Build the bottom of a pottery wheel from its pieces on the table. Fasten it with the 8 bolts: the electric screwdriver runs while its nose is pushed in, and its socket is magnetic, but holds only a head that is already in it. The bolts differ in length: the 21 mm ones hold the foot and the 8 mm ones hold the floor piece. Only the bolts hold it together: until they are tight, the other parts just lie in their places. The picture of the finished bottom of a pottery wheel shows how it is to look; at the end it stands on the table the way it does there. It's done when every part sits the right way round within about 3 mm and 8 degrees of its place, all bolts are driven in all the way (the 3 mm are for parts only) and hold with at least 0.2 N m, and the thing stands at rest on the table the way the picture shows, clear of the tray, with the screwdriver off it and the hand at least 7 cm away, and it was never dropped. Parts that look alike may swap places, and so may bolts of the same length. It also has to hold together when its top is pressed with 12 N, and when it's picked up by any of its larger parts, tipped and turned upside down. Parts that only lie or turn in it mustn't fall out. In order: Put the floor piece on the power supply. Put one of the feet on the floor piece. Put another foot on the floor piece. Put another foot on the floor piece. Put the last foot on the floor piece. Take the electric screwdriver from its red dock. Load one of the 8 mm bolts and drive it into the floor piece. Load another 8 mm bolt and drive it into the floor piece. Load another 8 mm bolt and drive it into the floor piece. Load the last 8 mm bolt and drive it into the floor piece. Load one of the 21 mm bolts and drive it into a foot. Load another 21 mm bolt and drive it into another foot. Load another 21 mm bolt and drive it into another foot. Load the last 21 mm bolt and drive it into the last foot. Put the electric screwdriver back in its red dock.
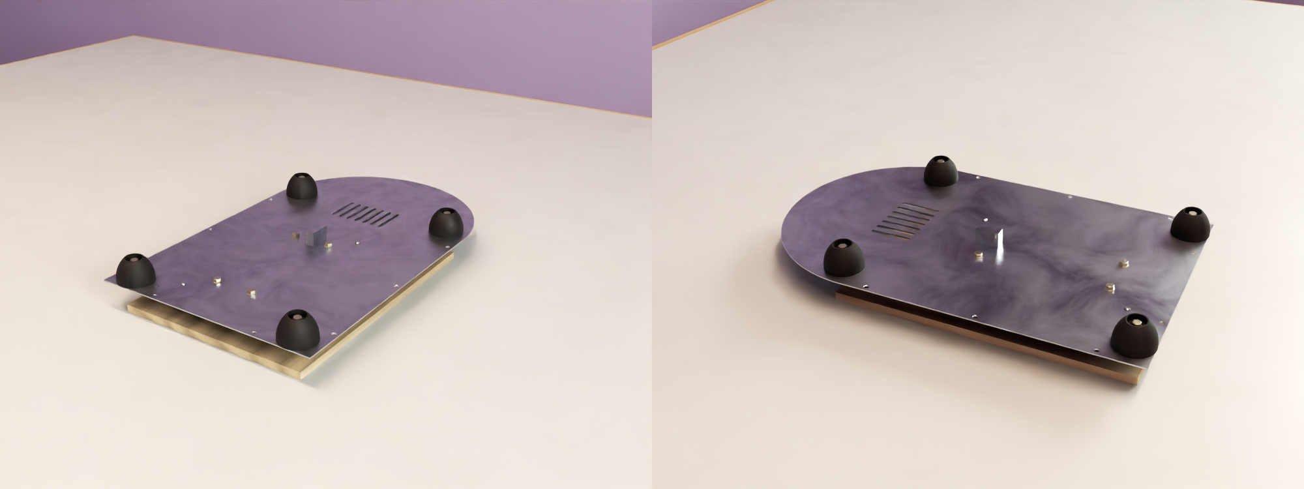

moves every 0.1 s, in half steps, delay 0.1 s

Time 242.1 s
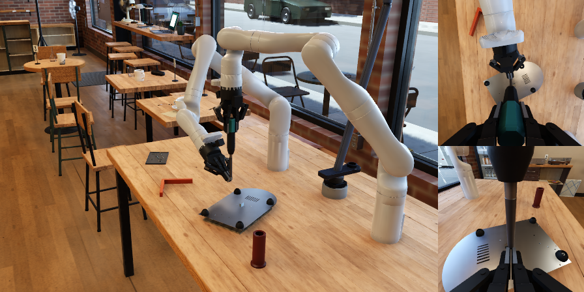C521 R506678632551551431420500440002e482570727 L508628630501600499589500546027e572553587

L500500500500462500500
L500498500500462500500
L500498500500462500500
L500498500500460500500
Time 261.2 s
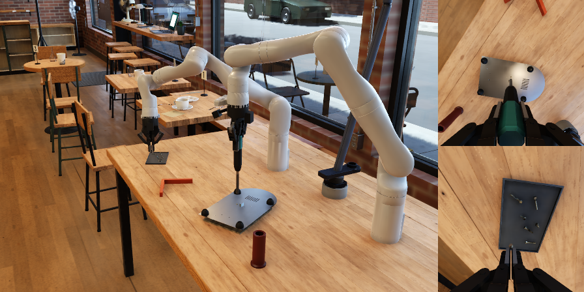C521 R418693745502596472599501511002e473583724 L514641623501600500544500590027e579547584

hold
hold
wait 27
R500496500500498500500 L500494500500502500500
R502482496498486501500 L500484500500514500500
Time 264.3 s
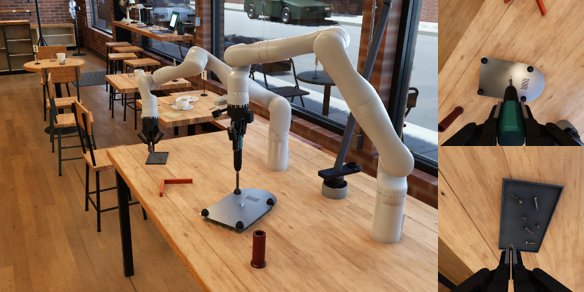C521 R418693745502596472599501511002e473583725 L514641623501600500544500590027e579547584

R508466490495474503500e507490503 L498472501500524500500
R521462473491462505500 L498464501500532500500
R534470456488452507500 L498464501500534500500
R544482442488448507500 L500464500500536500500
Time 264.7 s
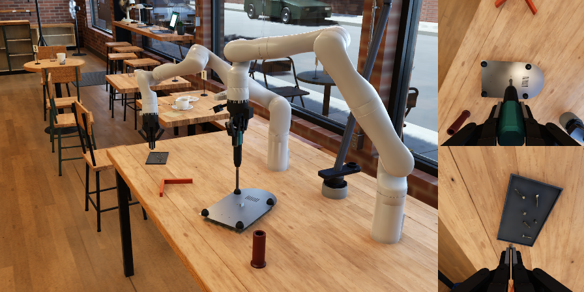C521 R420688742505595470596504528002e475580725 L514636623501600500557500582027e580547583

R546488441486448508500 L500462500500536500500
R545494440485448509500 L497460502500536500500
R546496441485450509500 L494462506502536499500
R546494441484450512500 L494466509500536500500
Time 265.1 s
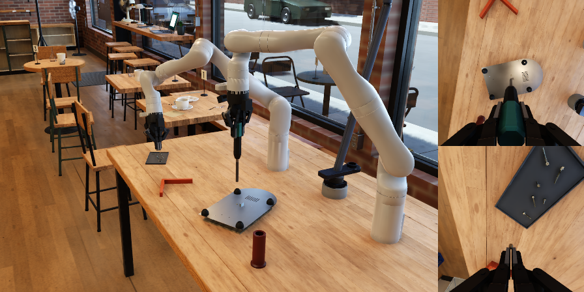C521 R429685730511592464578515561002e479573723 L513628623500600500577500564027e580547582

R546494441484450512500 L492466510500536500500
R547494443482450513500 L491466515500536500500
R549494442481450512500e515482493 L486468516500536500500
R547494443481452514500 L485474518500536500500
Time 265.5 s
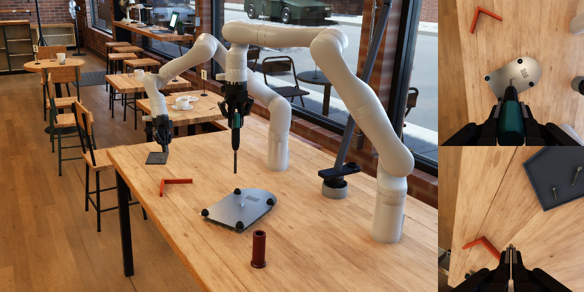C521 R439684717518589458548530583002e484568722 L512621625500600500591500541027e577549583

R546496441481452514500 L485476518500534500500
R545496444479454515500 L489488516500532500500
R547494443479454515500 L492502510500526500500
R547496443477454516500 L493506504
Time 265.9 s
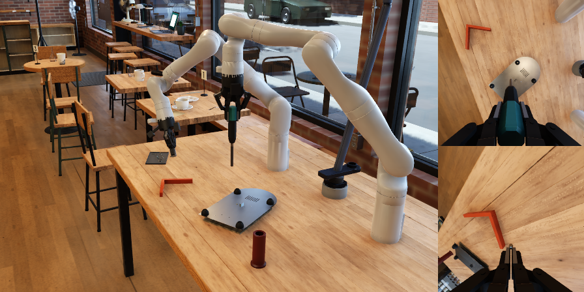C521 R449683705524585453512545588002e487564721 L509617629501600500599499516027e572553587

R546494441477454519500
R547496443475456517500 L500496500500500500500
R547494443474458518500
R547494443475458520500
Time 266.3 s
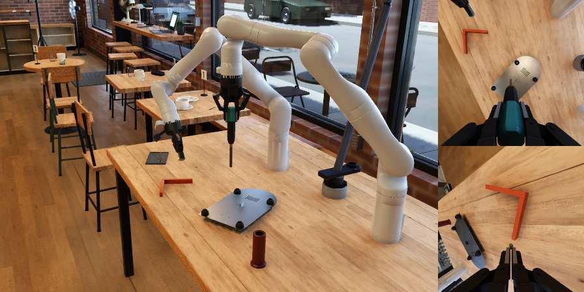C521 R459682692530580448477559577002e490561722 L508618629501600500599499510027e571553587

R545494444473458521500e507492500
R546496441473458521500
R546496441473458521500
R546496441473460521500
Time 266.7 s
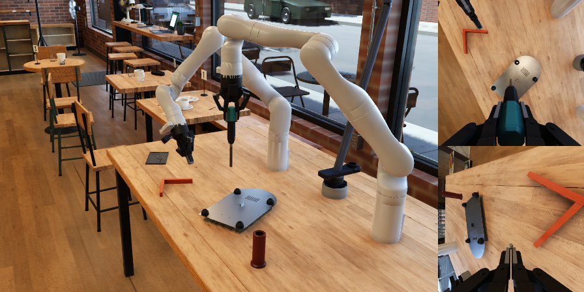C521 R469681680535574443446566553002e491560723 L508618629501600500599499510027e571553587

R547494443471462522500
R547496443470462523500
R547496443470462523500
R544496442468464524500
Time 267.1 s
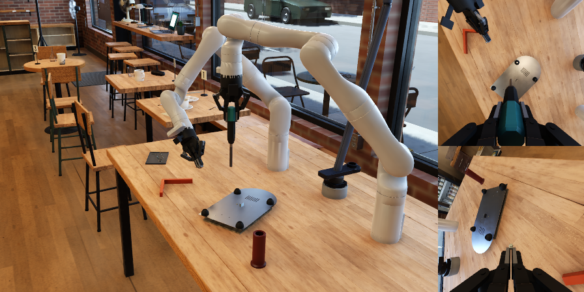C521 R479680667540569440424562519002e491559724 L508618629501600500599499510027e571553587

R546494441468464524500
R545494444469466526500
R545494444467466527500
R545496444466468525500
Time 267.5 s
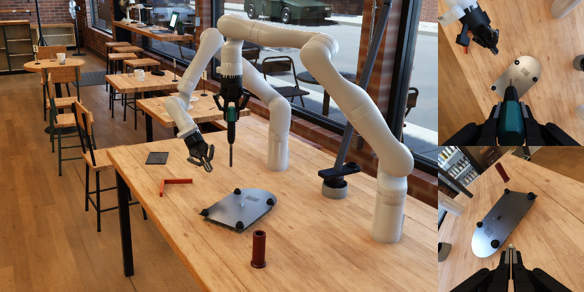C521 R489679654545562436413547484002e490561726 L508618629501600500599499510027e571553587

R544496442466468525500
R544496442466470528500e479522501
R542496446467472527500
R537498454471476522500
